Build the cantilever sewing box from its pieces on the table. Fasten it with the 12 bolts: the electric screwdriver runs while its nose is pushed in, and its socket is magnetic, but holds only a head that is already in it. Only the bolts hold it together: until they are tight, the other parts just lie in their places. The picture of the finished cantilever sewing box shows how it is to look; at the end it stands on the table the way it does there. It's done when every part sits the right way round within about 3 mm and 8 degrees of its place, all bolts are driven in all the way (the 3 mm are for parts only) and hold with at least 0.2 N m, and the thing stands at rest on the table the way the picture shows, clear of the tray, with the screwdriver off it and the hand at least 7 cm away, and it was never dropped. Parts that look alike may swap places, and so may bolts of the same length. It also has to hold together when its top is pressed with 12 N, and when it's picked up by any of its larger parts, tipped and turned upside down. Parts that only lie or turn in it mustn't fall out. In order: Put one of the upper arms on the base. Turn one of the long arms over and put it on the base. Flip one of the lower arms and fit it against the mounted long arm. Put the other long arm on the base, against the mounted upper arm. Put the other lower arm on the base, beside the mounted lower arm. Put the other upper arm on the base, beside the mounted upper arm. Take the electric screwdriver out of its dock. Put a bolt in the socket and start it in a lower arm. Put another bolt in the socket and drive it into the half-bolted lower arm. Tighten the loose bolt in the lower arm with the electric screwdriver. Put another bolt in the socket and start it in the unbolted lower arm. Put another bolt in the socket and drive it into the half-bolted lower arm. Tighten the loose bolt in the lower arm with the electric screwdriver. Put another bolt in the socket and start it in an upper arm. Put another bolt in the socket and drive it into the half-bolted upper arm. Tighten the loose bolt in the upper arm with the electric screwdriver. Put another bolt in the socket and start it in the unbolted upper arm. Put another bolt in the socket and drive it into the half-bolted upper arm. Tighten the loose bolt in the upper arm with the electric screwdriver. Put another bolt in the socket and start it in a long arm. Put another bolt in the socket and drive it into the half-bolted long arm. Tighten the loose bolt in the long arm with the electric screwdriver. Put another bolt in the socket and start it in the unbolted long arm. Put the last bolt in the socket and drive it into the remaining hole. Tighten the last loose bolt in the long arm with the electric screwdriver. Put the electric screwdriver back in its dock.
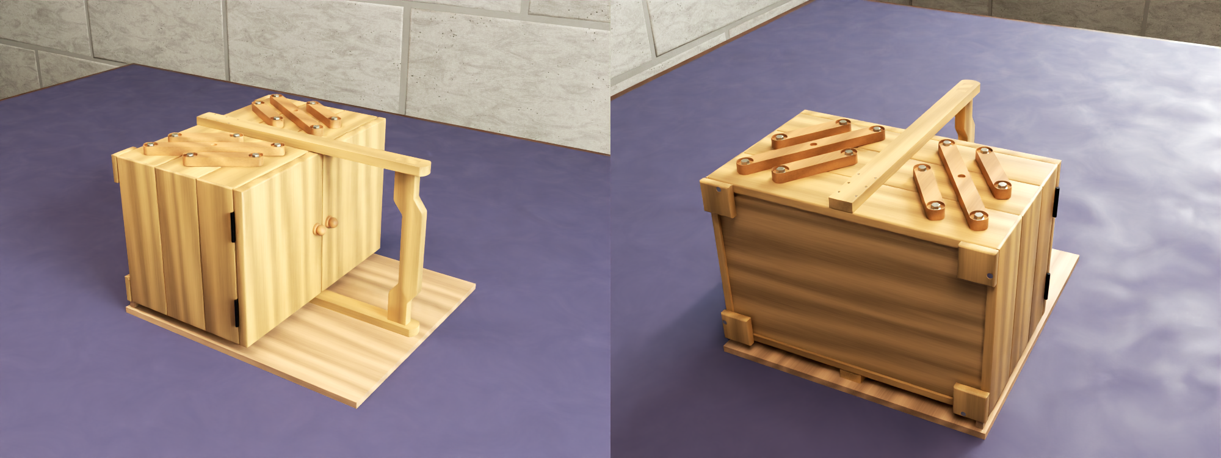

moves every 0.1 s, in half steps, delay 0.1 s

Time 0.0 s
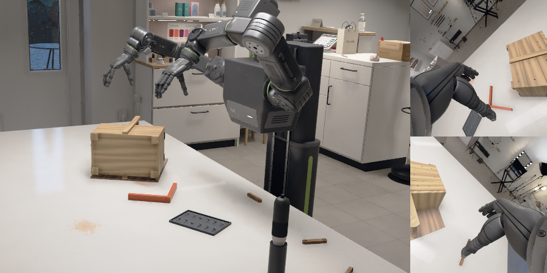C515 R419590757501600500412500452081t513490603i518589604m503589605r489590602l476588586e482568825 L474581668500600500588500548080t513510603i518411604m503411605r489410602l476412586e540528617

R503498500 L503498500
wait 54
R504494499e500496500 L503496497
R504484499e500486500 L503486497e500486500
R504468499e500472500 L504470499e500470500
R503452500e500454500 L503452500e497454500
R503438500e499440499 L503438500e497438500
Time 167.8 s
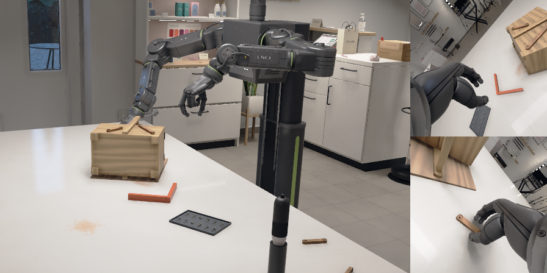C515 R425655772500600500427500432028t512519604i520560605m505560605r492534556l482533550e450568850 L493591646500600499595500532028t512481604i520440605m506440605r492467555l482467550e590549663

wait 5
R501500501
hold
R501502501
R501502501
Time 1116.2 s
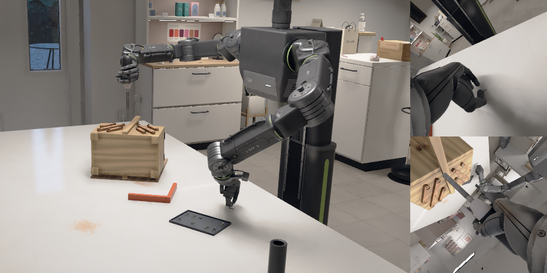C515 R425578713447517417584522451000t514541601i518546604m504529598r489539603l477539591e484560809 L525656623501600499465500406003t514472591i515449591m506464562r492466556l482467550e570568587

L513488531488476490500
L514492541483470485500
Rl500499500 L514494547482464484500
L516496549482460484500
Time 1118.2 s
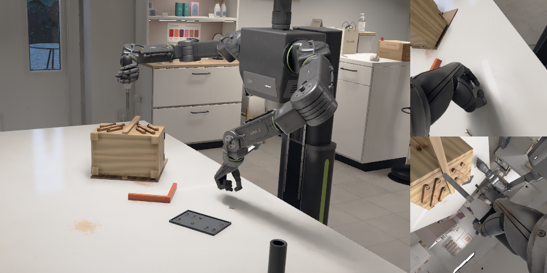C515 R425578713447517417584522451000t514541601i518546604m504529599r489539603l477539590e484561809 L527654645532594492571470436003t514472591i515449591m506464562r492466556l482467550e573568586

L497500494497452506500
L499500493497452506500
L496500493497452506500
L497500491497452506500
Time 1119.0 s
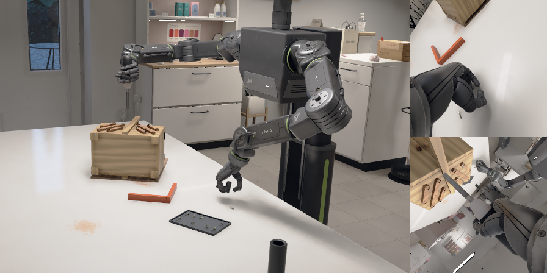C515 R425578713447517417584522451000t514541601i518546604m504529599r489539603l477539591e484561809 L525654643528596506595474483003t514472591i515449591m506464562r492466556l482467550e583573587

L502500476500452508500e530502502
L502500473500452508500
L502500473500452511500
L504500475500454511500
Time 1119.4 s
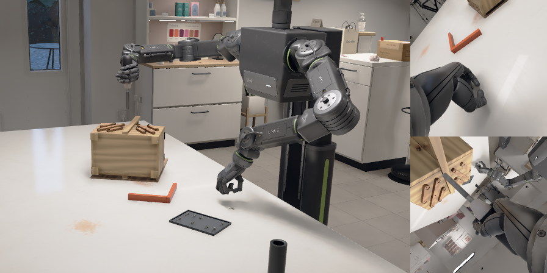C515 R425578713447517417584522451000t514541601i518546604m504529599r489539603l477539591e484560809 L525654638520597513597478510003t514472591i515449591m506464562r492466556l482467550e588574587

L505500473500454511500
L507498469500454511500
L508498465500454514500
L511498465500454514500
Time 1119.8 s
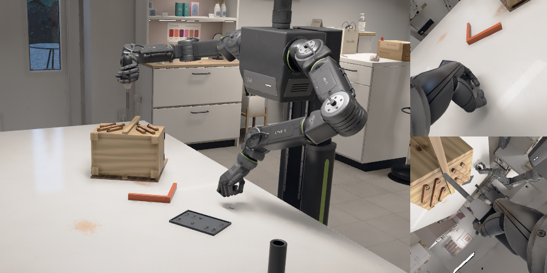C515 R425578713447517417584522451000t514541601i518546604m504529599r489539603l477539591e484560809 L525654634510598517592484535003t514472591i515449591m506464562r492466556l482467550e594575588

L512498461498454516500
L514498459500454517500
L515500458500454517500
Rl501498499 L515500458500456517500
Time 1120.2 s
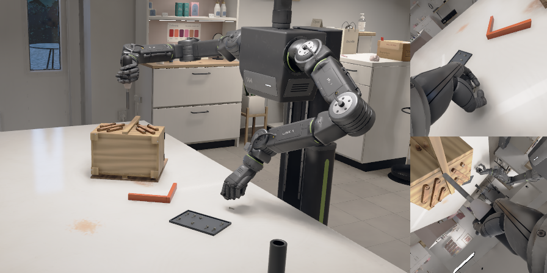C515 R425578713447517417584522451000t514541601i518546604m504529599r489539603l477539591e484560809 L526654627497598518581492558003t514472591i515449591m506464562r492466556l482467550e599575589

Rt505515493 L514500462498458516500
L511500465497462514500
Rt505516492 L509500475498470510500
L508500482500480508500
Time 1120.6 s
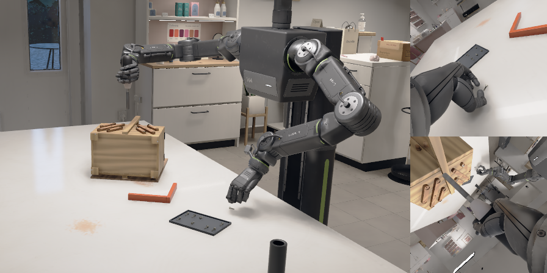C515 R425578713447517417584522451000t514541602i518546604m504529599r489539603l477538590e484560809 L527654621486598515567498574003t514472591i515449591m506464562r492466556l482467550e602575590

L505500490500488506500
hold
Rl500499500
L503500500
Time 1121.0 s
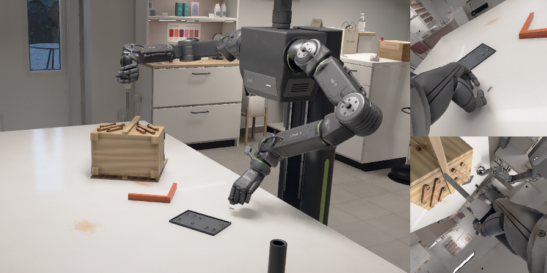C515 R425578713447517417584522451000t514541601i518546604m504529599r489539603l477539591e484560809 L528654620482597514563500578003t514472591i515449591m506464562r492466556l482467550e603575590

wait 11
L501500501
L499502501
L497504503
L496506504500502500500
L496506504
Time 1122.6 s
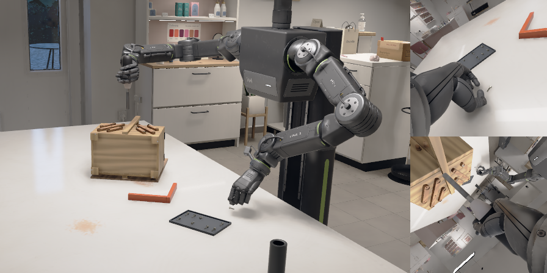C515 R425578713447517417584522451000t514541601i518546604m504529599r489539603l477539591e484560809 L527654620482597514563500578003t514472591i515449591m506464562r492466556l482467550e602576590

L496506504e484504498
L494506505
L494506505500502500500
L503498500500500500500
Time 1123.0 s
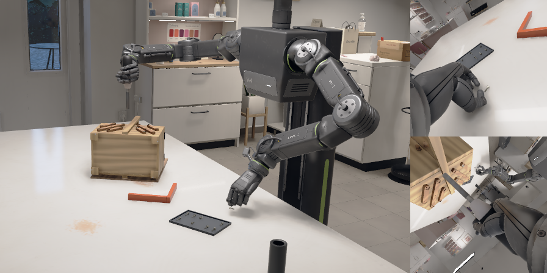C515 R425578713447517417584522451000t514541601i518546604m504529599r489539603l477539591e484561809 L526656621483597514564500577003t514472591i515449591m506464562r492466556l482467550e600577590

hold
hold
hold
hold
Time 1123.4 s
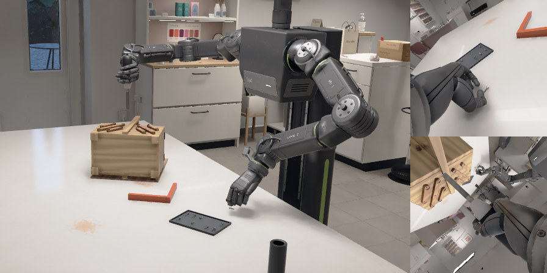C515 R425578713447517417584522451000t514541601i518546604m504529599r489539603l477539591e484560809 L526655621483597514564500577003t514472591i515449591m506464562r492466556l482467550e600577590

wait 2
L501502501500502500500
L501504501
L503508500
L503510500
L503512500
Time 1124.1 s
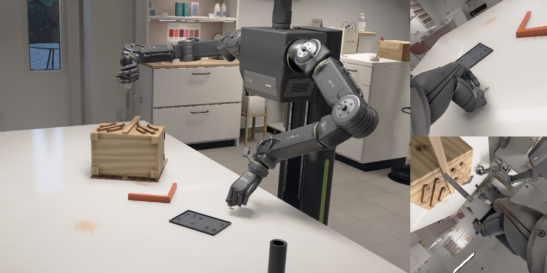C515 R425578713447517417584522451000t514541601i518546604m504529599r489539603l477539591e484560809 L526656621483597514564500577003t514472591i515449591m506464562r492466556l482467550e600577590

L503512500
L503512500
L503510500
L503508500
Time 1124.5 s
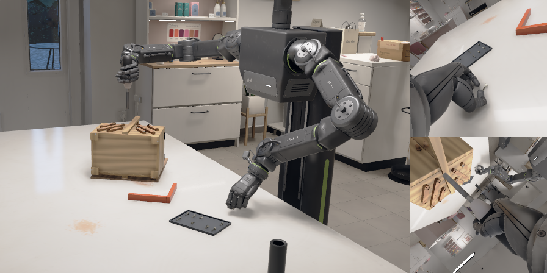C515 R425578713447517417584522451000t514541601i518546604m504529599r489539603l477539591e484560809 L526658621483597514564500576003t514472591i515449591m506464562r492466556l482467550e600578590

L501506499
L501504499
hold
L503502500
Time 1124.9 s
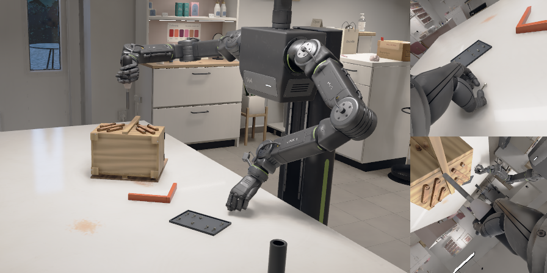C515 R425578713447517417584522451000t514541601i518546604m504529599r489539603l477539591e484560809 L526659621483597514564500577003t514472591i515449591m506464562r492466556l482467550e600579590

L503500500
hold
Rl501498499
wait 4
L501500501
Rl500499500 L501504501t500498500i500501501
Lt500498499i500501500
Lt501495498i501504498m500500498r500500498l500500498
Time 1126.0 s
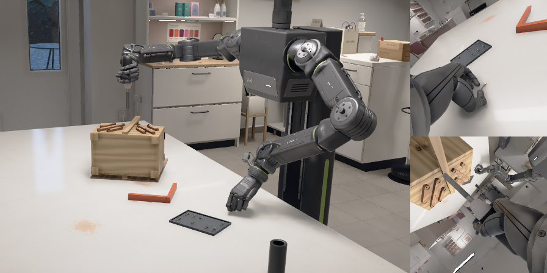C515 R425578713447517417584522451000t514541601i518546604m504529599r489539603l477539591e484560809 L526660621483597514564500577002t514471590i515450592m506464562r492466556l482467550e599579590

Lt501494497i501506497m500500497
Lr500500497
Lt500497499m500500497l501500498
Lt500498500i500502500m500500497r500500498
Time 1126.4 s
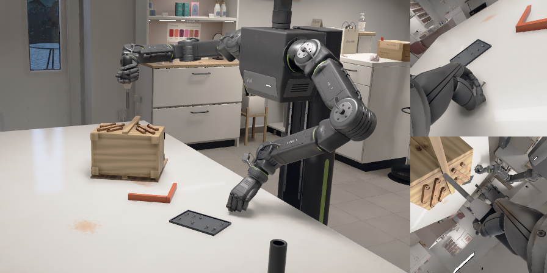C515 R425578713447517417584522451000t514541601i518546604m504529599r489539603l477539591e484561809 L526660621483597514564500577000t515466588i516455589m506464560r492466553l482467548e599579591

Li500501500r500500498l501500498
Lt500498500i500502500m500500497r500500498l500500498
Lt500499500r500500498
Lt500498500r500499498l500500498
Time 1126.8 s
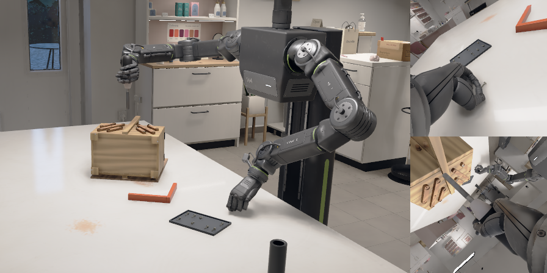C515 R425578713447517417584522451000t514541601i518546604m504529599r489539603l477539591e484560809 L526660621483597514564500577000t515465588i516455590m506464556r492466551l483467546e599579591

Lt500497499i500503499m500499498l500499499
Lr499499498l500499499
Ll500499499
Li501504498m500499499
